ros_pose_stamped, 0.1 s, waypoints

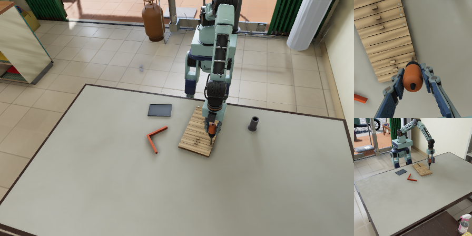R 625 103 163, 1 0 -100, 15 99 0, 37. Base. Camera 1201 130 1025, -57 -20 -80, -23 97 -8
pose: {position: {x: 0.6246, y: 0.1034, z: 0.1633}, orientation: {x: 0.076, y: 0.997, z: 0.002, w: 0.005}}
gripper: {position: 0.0367}
base: {forward: 0.0000, left: 0.0000, turn_left: 0.000}

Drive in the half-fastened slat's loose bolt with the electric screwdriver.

pose: {position: {x: 0.6246, y: 0.1027, z: 0.1634}, orientation: {x: 0.076, y: 0.997, z: 0.004, w: 0.006}}
gripper: {position: 0.0271}
